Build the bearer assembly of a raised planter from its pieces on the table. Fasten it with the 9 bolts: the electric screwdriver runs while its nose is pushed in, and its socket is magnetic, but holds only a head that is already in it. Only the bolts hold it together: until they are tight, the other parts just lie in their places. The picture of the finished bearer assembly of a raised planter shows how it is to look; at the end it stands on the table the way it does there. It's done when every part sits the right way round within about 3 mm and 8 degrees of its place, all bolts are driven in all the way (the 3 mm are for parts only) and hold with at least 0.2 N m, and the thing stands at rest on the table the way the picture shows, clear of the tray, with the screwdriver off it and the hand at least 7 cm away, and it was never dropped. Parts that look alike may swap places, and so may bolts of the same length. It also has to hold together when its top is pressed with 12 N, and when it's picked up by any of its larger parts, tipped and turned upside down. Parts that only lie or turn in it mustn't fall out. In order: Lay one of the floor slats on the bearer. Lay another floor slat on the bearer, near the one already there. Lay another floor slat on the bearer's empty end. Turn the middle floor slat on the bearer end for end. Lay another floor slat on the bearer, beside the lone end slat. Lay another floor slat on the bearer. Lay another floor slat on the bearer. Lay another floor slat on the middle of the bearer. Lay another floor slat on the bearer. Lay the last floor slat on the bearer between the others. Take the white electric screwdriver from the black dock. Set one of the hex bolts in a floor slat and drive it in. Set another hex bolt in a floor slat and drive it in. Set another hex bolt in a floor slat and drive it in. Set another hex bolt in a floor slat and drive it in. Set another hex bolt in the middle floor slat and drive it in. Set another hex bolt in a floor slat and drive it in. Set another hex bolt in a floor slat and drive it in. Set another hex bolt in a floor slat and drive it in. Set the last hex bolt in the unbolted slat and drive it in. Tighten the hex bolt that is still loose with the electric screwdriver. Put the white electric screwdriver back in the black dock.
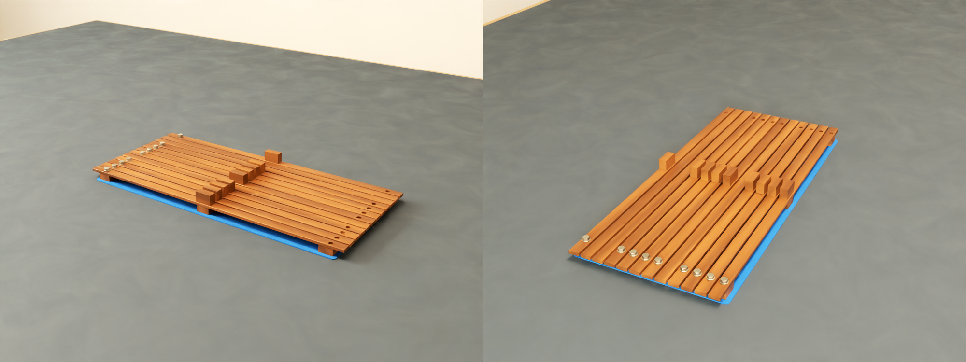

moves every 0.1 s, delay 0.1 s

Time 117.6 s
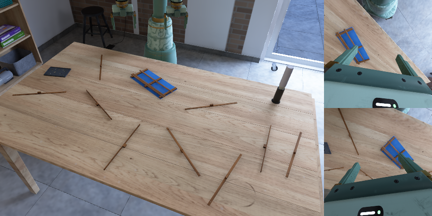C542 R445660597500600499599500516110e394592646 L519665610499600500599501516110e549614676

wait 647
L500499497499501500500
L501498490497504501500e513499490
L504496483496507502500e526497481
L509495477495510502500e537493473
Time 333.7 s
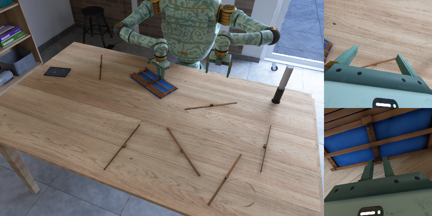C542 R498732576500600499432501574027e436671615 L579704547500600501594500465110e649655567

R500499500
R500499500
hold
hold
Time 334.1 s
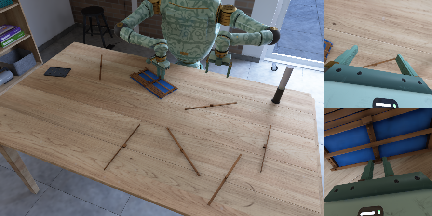C542 R498732576500600499432500574027e437671614 L579704547500600501594500465110e649655567

R500499501
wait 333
R500497501
R500491501
R498484499
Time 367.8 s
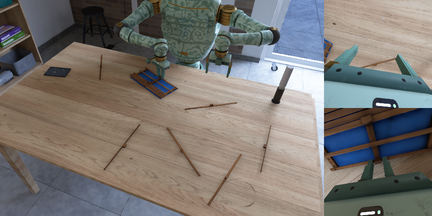C542 R498731576500600499432500574027e436669614 L579704547500600501594500465110e649655567

R494479495
R487478488501500500503
R477481479
R470484474500500500503
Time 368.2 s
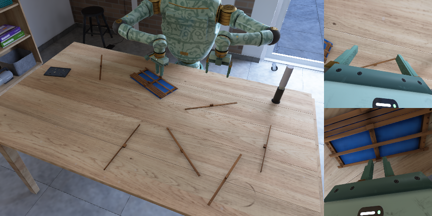C542 R494723572500600500432500573030e434664615 L579704547500600501594500465110e649655567

R468485473
R473490477500501500500
R482501485
R491510493
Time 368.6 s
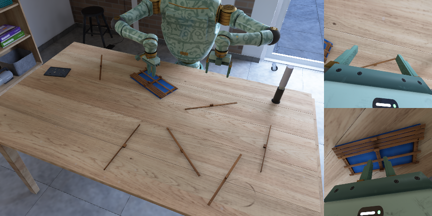C542 R482718562500600500433500574031e433662616 L579704547500600501594500465110e649655567

R497512498
R500510500499500500504
hold
hold
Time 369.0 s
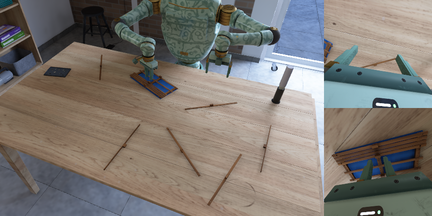C542 R480723561500600500433500574035e433665616 L579704547500600501594500465110e649655567

R500499501500500500497
hold
hold
hold
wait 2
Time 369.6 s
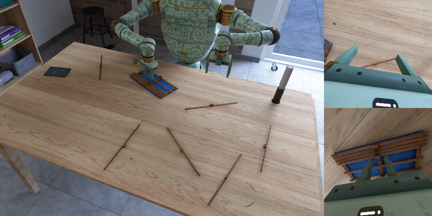C542 R480723561500600500433500574032e433665616 L579704547500600501594500465110e649655567

hold
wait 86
R500501500
R500507500
R500512500
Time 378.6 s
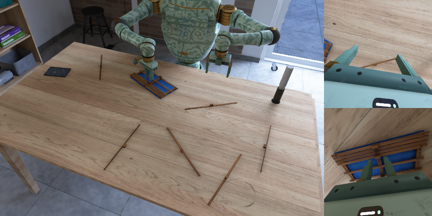C542 R480724561500600500433500574032e433666616 L579704547500600501594500465110e649655567

R500514501500499500500
R500513501
R500511501
R500509500
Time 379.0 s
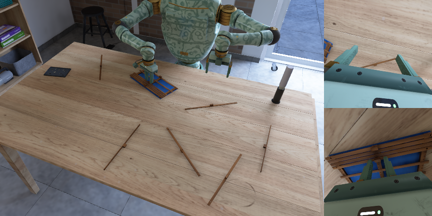C542 R480730561500600500432500573032e434669616 L579704547500600501594500465110e649655567

R500505500
hold
hold
R501500501500500500468
hold
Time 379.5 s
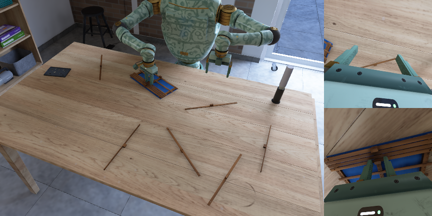C542 R480731561500600500432500573019e434670617 L579704547500600501594500465110e649655567

hold
R500499500
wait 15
R500497501
R500491501
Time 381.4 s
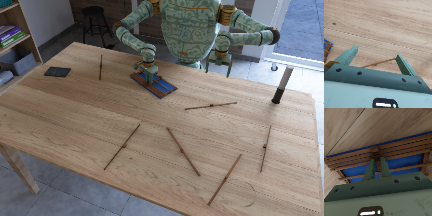C542 R481731561500600500432500573017e434670616 L579704547500600501594500465110e649655567

R500484500500501500500
R500479500500505500500
R500479501500510500500
R500487501500514500500
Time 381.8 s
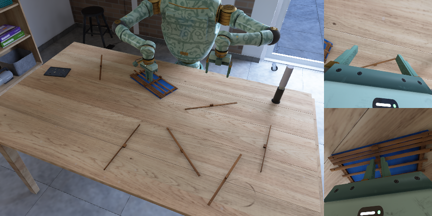C542 R480724561500600500436500577017e433665616 L579704547500600501594500465110e649655567

R500495500500517500500
R500499500500518500500
R500500500500518500500
R500501501500518500500
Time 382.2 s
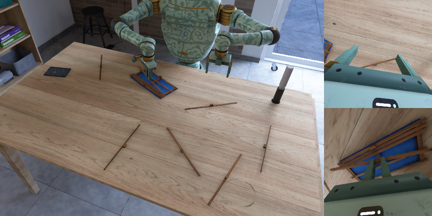C542 R480723561500600500460500592017e433663616 L579704547500600501594500465110e649655567

R500500501500518500500
R501500500500518500500
R500501500500518500500
R500501501500518500500
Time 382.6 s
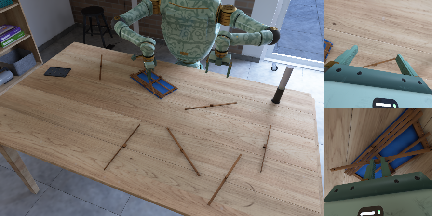C542 R480723561500600500483501599017e433661615 L579704547500600501594500465110e649655567

R500500501500518500500
R500500501500518500500
R500500500500518500500
R501501500500518500500
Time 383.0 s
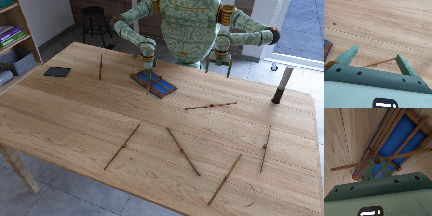C542 R480723561500600499510501599017e433660615 L579704547500600501594500465110e649655567

R501501501500518500500
R500501501500516500500
R500500500500515500500
R500499500500518500500
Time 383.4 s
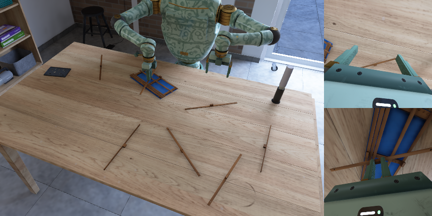C542 R480724561500600499535501594017e433659615 L579704547500600501594500465110e649655567

R500499501500524500500
R500499501500533500500
R500500501500541500500
R500500500500544500500
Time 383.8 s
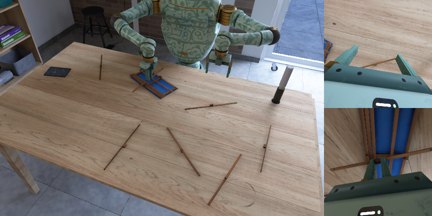C542 R480724561500600499570501572017e433656615 L579704547500600501594500465110e649655567

R501499500500545500500
R500498500500545500500
R500499501500545499500
R500499501500545499500
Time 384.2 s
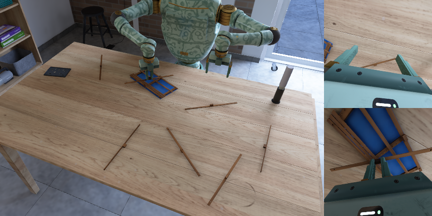C542 R481724561500600499599500513017e434651614 L579704547500600501594500465110e649655567

R500500501500545500500
R500499500500545500500
R501499501500542500500
R500499501500534500500
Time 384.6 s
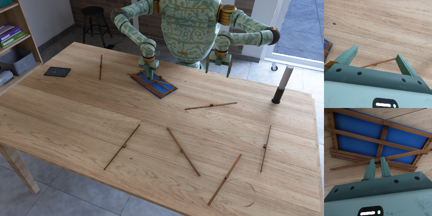C542 R481724561500600499586500449017e435647613 L579704547500600501594500465110e649655567

R500499501500524500500
R500499500500512500500
hold
R500500500500500500500
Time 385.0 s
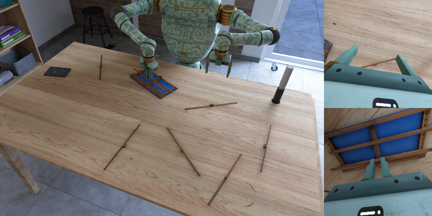C542 R481724561500600499568500426017e435645613 L579704547500600501594500465110e649655567

hold
hold
R500499501
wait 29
R500501500
R500505500501500500500
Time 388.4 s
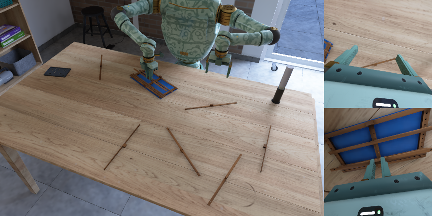C542 R481724561500600500568500426017e435646613 L579704547500600501594500465110e649655567

R500510500
R500513499501500499500
R500513499
R500511500
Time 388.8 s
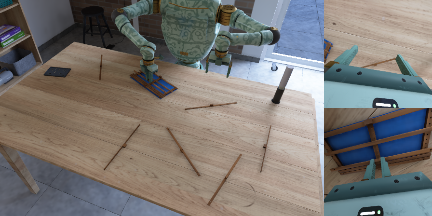C542 R481730561501600501568500426017e436649612 L579704547500600501594500465110e649655567

R500507500
R500504500
R500502501
R500502501
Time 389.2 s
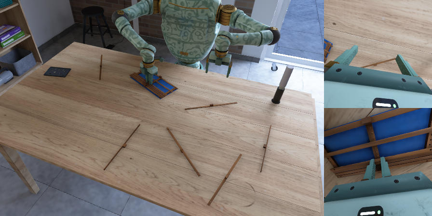C542 R481732560501600501568500426017e436651611 L579704547500600501594500465110e649655567

hold
hold
R500500500
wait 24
R500500500500500500514
R500500500500500500510
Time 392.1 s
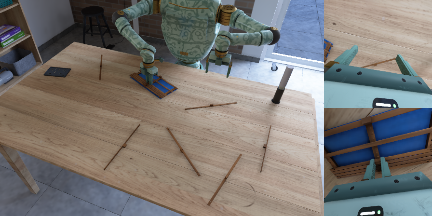C542 R481732561501600501568500426017e436651611 L579704547500600501594500465110e649655567

hold
hold
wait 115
R500499501
R500494501
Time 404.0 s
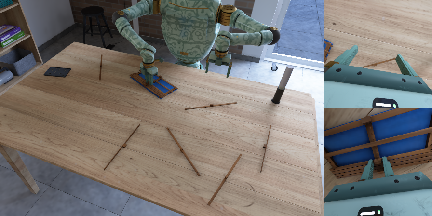C542 R481732560501600501568500426027e436651611 L579704547500600501594500465110e649655567

R499486501
R493482505500502501500
R484482510500504500504
R472486517500506500500
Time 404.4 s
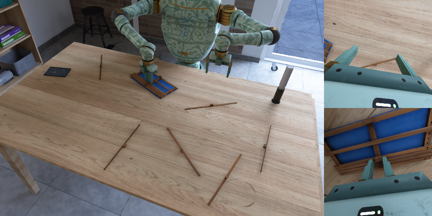C542 R479727562500600501566501425028e433647615 L579704547500600501594500465110e649655567

R462491524500507500497
R457496527500508500500
R456496527500509500500
R456497527500509501500
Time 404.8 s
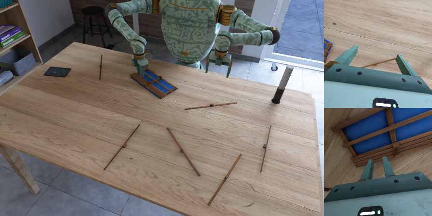C542 R460723573501600500556500417028e421645630 L579704547500600501594500465110e649655567

R457497527501509501500
R457496527501509500500
R456496527500509500500
R455496527500509501505
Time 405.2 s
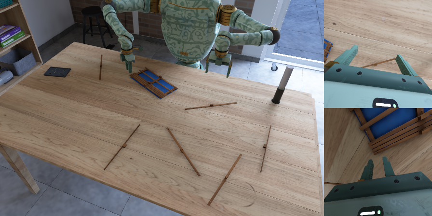C542 R443722582501600500546500411028e413645647 L579704547500600501594501465110e649655567

R456497527500509501503
R457497528500509500500
R457497528500509500500
R456497528500509501500
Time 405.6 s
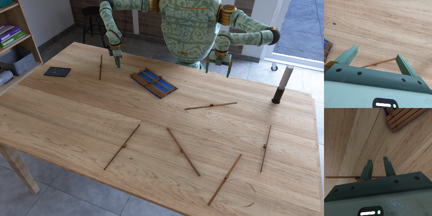C542 R424720594500600499534499406031e409647665 L579704547500600501594500465110e649655567

R456498527501509501500
R456498527501509500500
R456498526500509500500
R465502522500507501500
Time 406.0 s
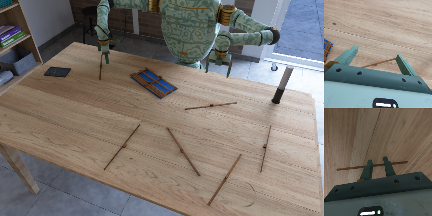C542 R405720605500600500521500402031e409649677 L579704547500600501594500465110e649655567

R476508516500505501500
R487512508500503501500
R495514503
R499510500
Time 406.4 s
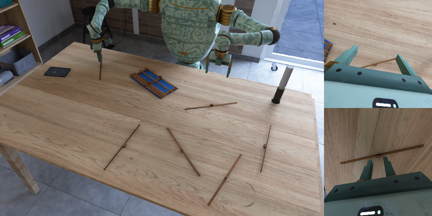C542 R396723611500600500515500401031e409651680 L579704547500600501594500465110e649655567

hold
hold
hold
hold
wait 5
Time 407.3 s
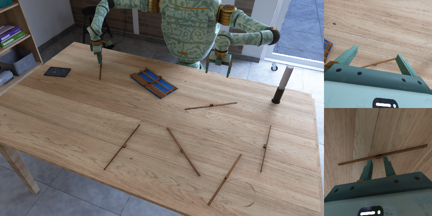C542 R396725611499600500515500401031e409651679 L579704547500600501594500465110e649655567

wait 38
R500501501
R501506500500501500500
R502512500e499498495
R502514499
R501513499
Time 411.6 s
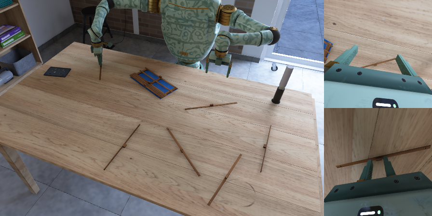C542 R396730610499600500514500401031e409651678 L579704547500600501594500465110e649655566

R501511501
R501509501
R501505500
R500502500
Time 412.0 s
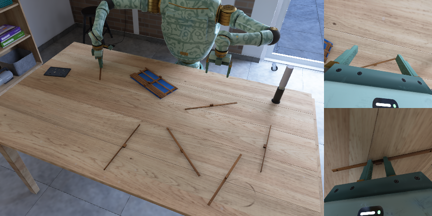C542 R397734610500600500514500401031e409651676 L579704547500600501594500465110e649655566

hold
R500499501500501500469
hold
R500500500500500500500
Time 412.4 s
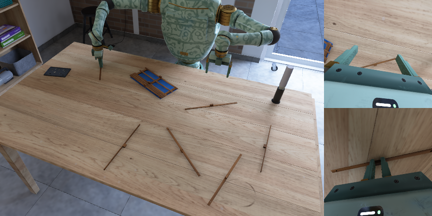C542 R397734610500600500513500401017e409651676 L579704547500600501594500465110e649655566

R500500500
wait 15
R500494501
R501487501
R505480499500499500500
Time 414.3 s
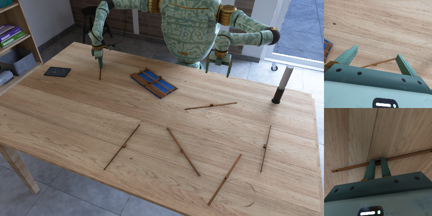C542 R396732610499600500513500401017e409651677 L579704547500600501594500465110e649655566

R511477496500496500500
R524482491500492500500
R538491485500488500500
R546497482501485500500
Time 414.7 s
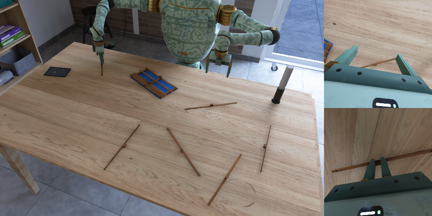C542 R406724607499600499524499403017e409650677 L579704547500600501594500465110e649655566

R548499482501484499500
R549500482500483499500
R549500481499483499500e501493471
R550500481500484499500
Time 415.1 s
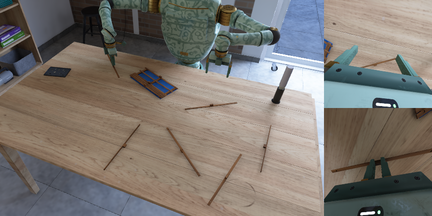C542 R425724600499600500544500410017e409648666 L579704547500600501594500465110e649655566

R549499481500484500500
R549499482500484500500
R549498482499484499500
R549498482500484499500
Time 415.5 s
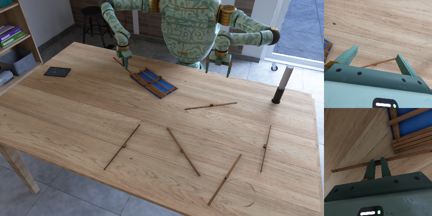C542 R446724592499600500564500423017e412646649 L579704547500600501594500465110e649655566

R548499482500484499500
R548499481500484499500
R548499482499484499500
R548499482499484500500
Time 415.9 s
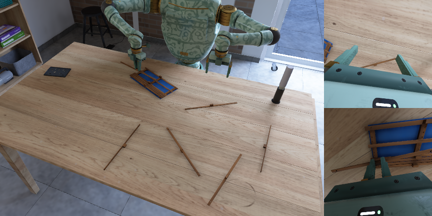C542 R466724584500600500581500441017e420645631 L579704547500600501594500465110e649655566

R548499481499484500500
R546499482500485500500
R541499485500486499500
R532499488500489499500
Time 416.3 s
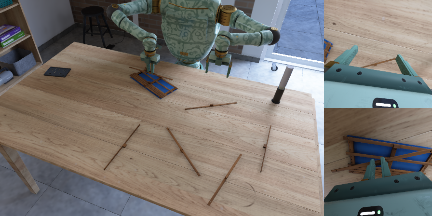C542 R487724577499600500592501461017e432645615 L579704547500600501594500465110e649655566

R522499491499493499500
R513499495499490500500
R505499499499482500500
R500499500500470500500
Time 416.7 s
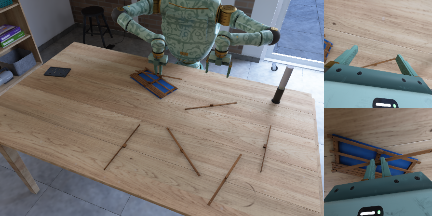C542 R495724573500600499597500477017e437647611 L579704547500600501594500465110e649655566

R499499500500459500500
R500500500500452500500
R500500501500450500500
R500500501500450500500
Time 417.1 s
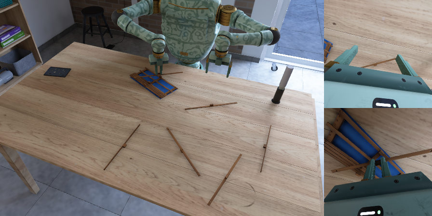C542 R495724573500600500593500538017e436651612 L579704547500600501594500465110e649655566

R500500500500450500500
R500500500500450500500
R500499500499450500500
R500499501499450500500
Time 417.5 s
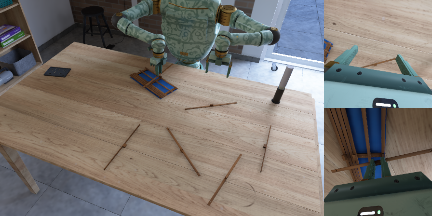C542 R495724573500600500543500590017e435657613 L579704547500600501594500465110e649655566

R500500501500450501500
R500500500500450501500
R500500500500450500500
R500500501500456500500
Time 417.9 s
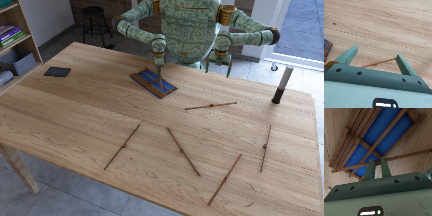C542 R495724573500600500471500596017e435661613 L579704547500600501594500465110e649655566

R500500501500466500500
R500499500500480500500
R500499500500492500500
hold
